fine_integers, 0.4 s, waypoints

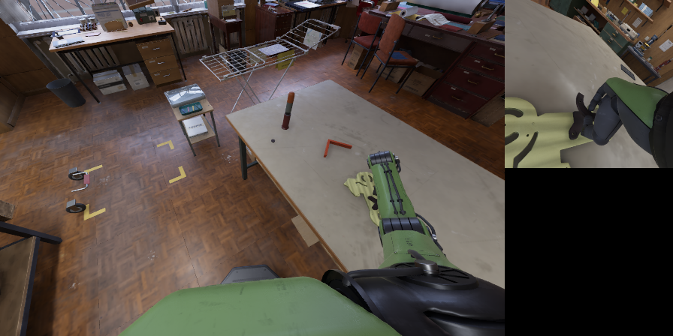R 393 -589 805, -4 -1 -100, -64 -77 3, 5, tips 18 33 106, 18 60 108, 7 45 64, -10 43 56. Base. Head -5 54. Camera 123 -7 1470, 59 -5 -81, -9 -100 0
39261,-58928,80528,29325,-10639,-519,452,1793,3311,10619,1836,6013,10757,663,4513,6356,-1010,4339,5571,0,0,0,-861,9408

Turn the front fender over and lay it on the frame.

42806,-58643,80322,30805,-7054,-175,0,1795,3723,10478,1910,5493,10489,669,4433,6325,-1009,4346,5573,-9,0,4,-866,9401
